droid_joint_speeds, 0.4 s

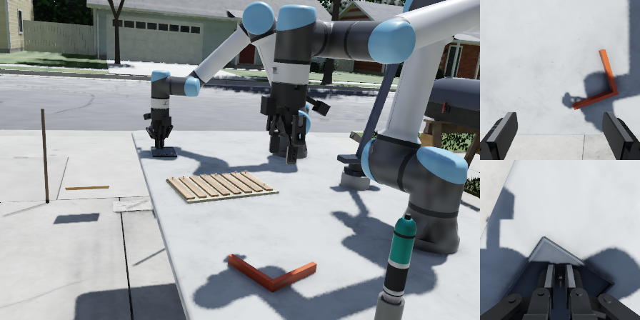R joints -23 25 110 135 90 -146, 621 -519 30, -1 -1 -100, -85 -53 1, 11. L joints -16 -11 117 106 90 -15, 480 399 231, 0 0 -100, -1 100 0, 85. Camera 846 1185 443, -31 -91 -26, -95 31 7

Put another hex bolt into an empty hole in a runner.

[0.00, 0.01, 0.00, 0.01, 0.00, 0.00, 1.00, 0.00, 0.00, 0.00, 0.00, 0.00, 0.00, 0.00]
